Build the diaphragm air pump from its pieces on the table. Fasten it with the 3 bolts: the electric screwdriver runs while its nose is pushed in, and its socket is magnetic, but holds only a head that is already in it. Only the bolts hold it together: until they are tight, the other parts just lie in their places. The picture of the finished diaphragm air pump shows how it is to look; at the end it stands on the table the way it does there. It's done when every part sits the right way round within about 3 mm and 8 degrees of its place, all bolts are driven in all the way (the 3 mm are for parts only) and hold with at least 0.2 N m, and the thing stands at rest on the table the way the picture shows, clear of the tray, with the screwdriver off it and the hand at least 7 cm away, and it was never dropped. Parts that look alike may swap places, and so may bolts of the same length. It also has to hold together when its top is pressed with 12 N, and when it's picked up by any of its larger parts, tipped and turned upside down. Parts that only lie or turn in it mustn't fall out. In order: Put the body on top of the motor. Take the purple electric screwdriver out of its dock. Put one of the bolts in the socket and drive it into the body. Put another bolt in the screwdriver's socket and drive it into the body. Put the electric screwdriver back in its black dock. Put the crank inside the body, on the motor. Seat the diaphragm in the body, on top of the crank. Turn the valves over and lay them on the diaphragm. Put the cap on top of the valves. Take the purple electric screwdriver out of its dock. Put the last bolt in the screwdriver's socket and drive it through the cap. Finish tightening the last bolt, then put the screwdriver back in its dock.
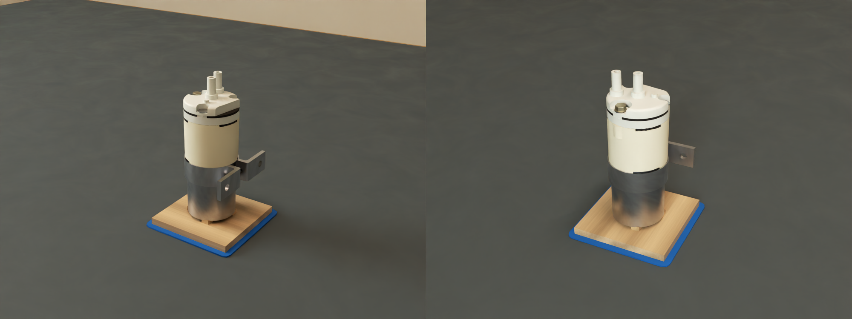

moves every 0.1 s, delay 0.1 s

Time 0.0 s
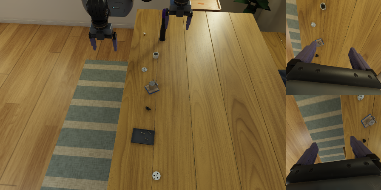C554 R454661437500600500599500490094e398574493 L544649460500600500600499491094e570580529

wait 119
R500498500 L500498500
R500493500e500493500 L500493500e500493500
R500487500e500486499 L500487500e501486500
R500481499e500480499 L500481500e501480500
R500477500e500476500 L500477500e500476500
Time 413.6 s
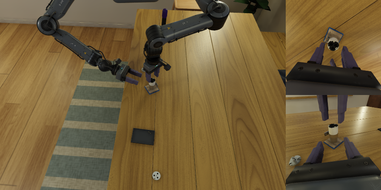C554 R496715432592519466468487406060e377651474 L513706425500600500424500435050e581622442

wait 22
L500500500500501500460
L500500500500504500460
L500500500500508500460
L500500501500513500500
L499500501501516500463
L499500501501517501500
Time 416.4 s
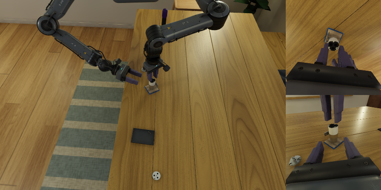C554 R496715432592519466468487406060e377651474 L513706425500600499417500445022e581621442

L500501501500517501500
L501501501500517500500
L500501501500516500500
L499501501500512500500
L500502501500508500500
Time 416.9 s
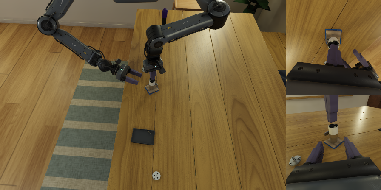C554 R496715432592519466468487406060e377651474 L513706426499600500403500474000e581620442

L500503500
L500504500
L500504500
L500504500
L500504500
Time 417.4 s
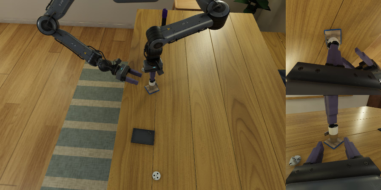C554 R496715432592519466468487406060e377651474 L513708426500600500402500481000e581621442

hold
L500501500
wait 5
L500501500
L500502500
hold
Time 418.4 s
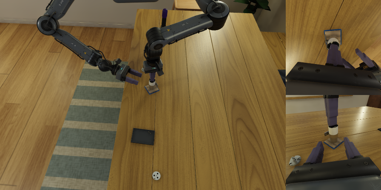C554 R496715432592519466468487406060e377651474 L513709426499600500402500481000e581622442

L500501500
L500501500
L500502500
hold
L501502500
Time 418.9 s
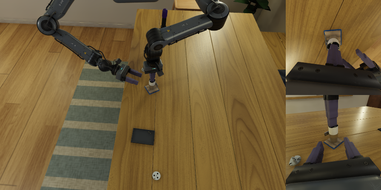C554 R496715432592519466468487406060e377651474 L513710426499600500402499481000e581622442

hold
L501503500
hold
L501504500
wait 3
Le501520506
hold
hold
L501504499
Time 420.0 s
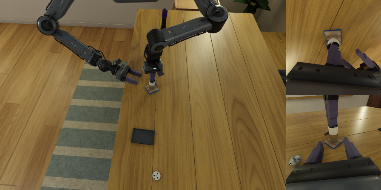C554 R496715432592520466468487406060e377651474 L513710426499600500402499481000e581627444

hold
L502504498
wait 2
L502504497
L503504497
hold
L503504496
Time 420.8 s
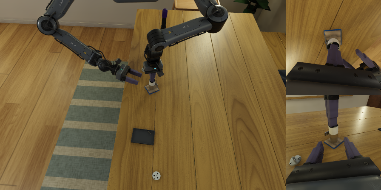C554 R496715432592520466468487406060e377651474 L513710426499600501402499481000e582627444

hold
L504504495
hold
L503503496
hold
L503503495
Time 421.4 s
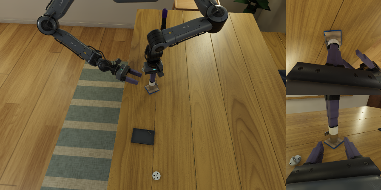C554 R496715432592520466468487406060e377651474 L514710425499600501402499481000e582627444

hold
hold
L503503497
hold
hold
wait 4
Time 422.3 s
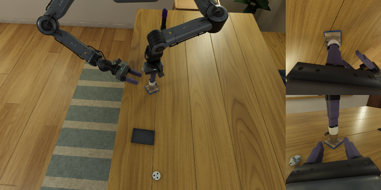C554 R496715432592520466468487406060e377651474 L514710425499600501402499481000e582626444

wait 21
L502503498
L502503499
hold
L502504500500500500500
hold
L502504501
hold
hold
hold
hold
hold
hold
L501503501
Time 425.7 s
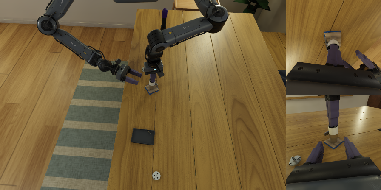C554 R496715432592519466468487406060e377651474 L514710425499600500402499481000e582627444

L501502501
L501500501
L501497501
L501494500
L500490499
L500487500
L500486500
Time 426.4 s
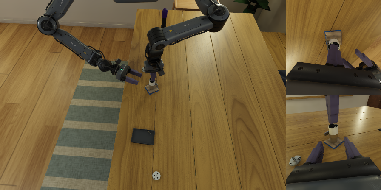C554 R496715432592519466468487406060e377651474 L514706425499600501402499481000e582625444

L500489500
L500493500
hold
hold
hold
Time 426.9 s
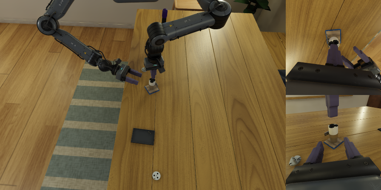C554 R496715432592519466468487406060e377651474 L514702425499600501402499481000e582620442

hold
Le500495499
hold
L500500500
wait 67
R499498500 L500498500
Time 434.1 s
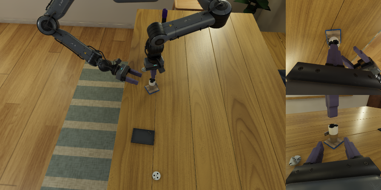C554 R496715432592519466468487406060e377651474 L514702425499600501402499481000e582619442

R496491500 L500492501e500488498
R493483501 L500486501e501477496
R489475503502500501500 L500479501e500469496
R484469503506501502500 L501475501e501464498
R479466497514503504500e474466507 L502472499500500501500e503460500
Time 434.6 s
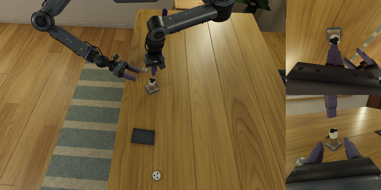C554 R492706433592521466468489406060e372646475 L514695426499600500402499481000e583610441

R475468492521504506500 L506473499500501502500e509462504
R473466491524506507500 L514473499499502504500e521464512
R471465490526508508500 L520473497498503507500e531465519
R471469491526509508500 L524475498498504508500e537473523
R470470489525510509500 L523474497497504508500
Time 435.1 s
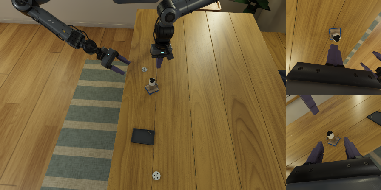C554 R477687429584545470456523413060e358626480 L521680424491600498402491485000e591590446

R470471489525511509500 L524477496497503508500
R469469490524513510500 L525476496498503508500
R469467491523514510500 L525474496498504508500
R469467491522515510500 L524473496497504508500
R469467491522516511500 L525473495497503507500
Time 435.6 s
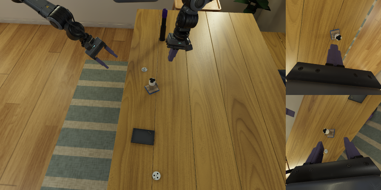C554 R460670424567570478432547443060e354609483 L535666422475597494403475493000e612585461

R468466489521517512500 L526474495497503507500
R467466489520518512500 L525474497497503508500
R469469491518517512500 L524476499497503507500
R477476492513514510500 L519482500497503506500
R486483494509510507500 L513487499498502504500
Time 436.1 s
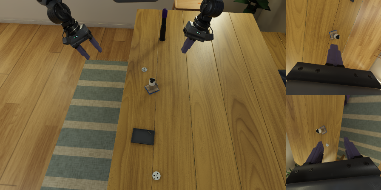C554 R443653418545588488411543486060e356599478 L548652421462592490408462500000e626586479

R494492498 L506494500
hold
R500500500
hold
B502500502
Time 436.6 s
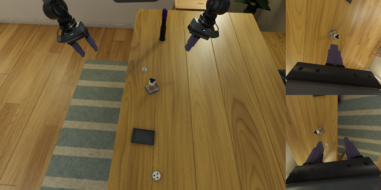C554 R440650418541591490409540494060e358596475 L551649421459591489409459502000e629587483

B509502509
B521504522
B534507536
B544509548
B552511556
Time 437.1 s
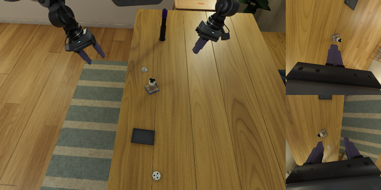C554 R452650403541591494410540486060e364596458 L562650415460591486409459494000e633587483

B558513561
B560514564
B559513564
B555512560
B548510552
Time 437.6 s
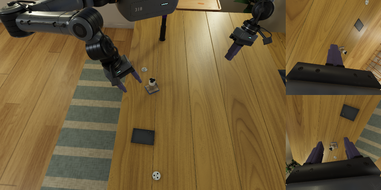C554 R493650365542591504415540465060e394596399 L597650403465591477413459473000e650587487

B539508542
B528506530
B515503517
hold
hold
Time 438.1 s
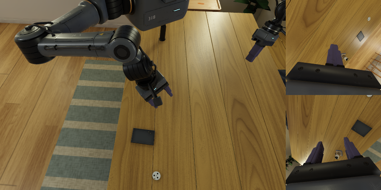C554 R518649351541591509420540455060e419596367 L616649401468591473417459462000e660587491

hold
hold
hold
hold
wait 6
R500506494499498501500
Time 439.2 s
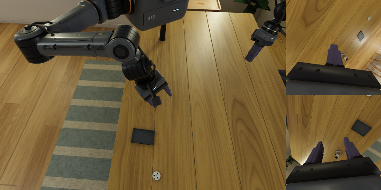C554 R517650351541591509420540455060e419596367 L615650401468591473417459462000e659587491

R501514485497496503500e509495495
R502523475496493505500e517492490
R501530465495490507500e524491487
R499535461494488508500
R497534461493488509500
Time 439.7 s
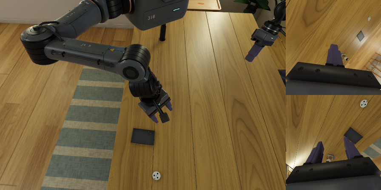C554 R517661338532595507424530442060e426593363 L615650401468591473417459462000e659587491

R498533461494488509500
R500533460495488508500
R499534460495488508500
R499535461495488509500
R500537461495488509500
